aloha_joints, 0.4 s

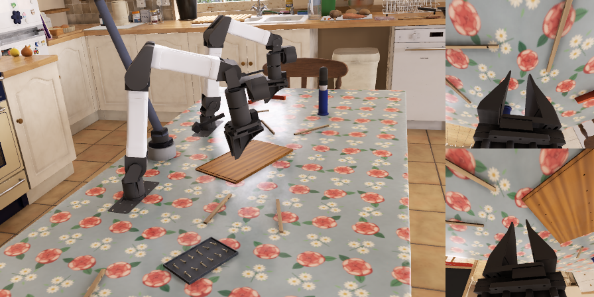R joints 25 9 97 64 87 -14, 342 -170 865, 12 12 -99, -64 77 1, 24. L joints -38 8 106 66 89 -18, 263 472 840, 3 -1 -100, -34 94 -2, 34. Camera 767 -1321 1389, -34 86 -38, 94 34 -7
[-0.665, 0.133, 1.844, 1.149, 1.547, -0.314, 0.45, 0.438, 0.160, 1.700, 1.122, 1.518, -0.249, 0.32]

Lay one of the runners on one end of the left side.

[-0.922, 0.042, 2.009, 1.077, 1.553, -0.460, 0.45, 0.586, 0.067, 1.838, 1.020, 1.498, -0.348, 0.32]
